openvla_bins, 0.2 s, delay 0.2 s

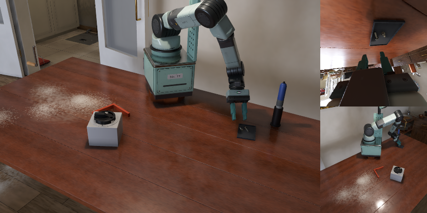R 349 48 1442, 2 97 -24, 100 -2 0, 38. Camera 820, 1 -87 -49

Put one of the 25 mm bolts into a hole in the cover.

129 128 129 128 128 128 102
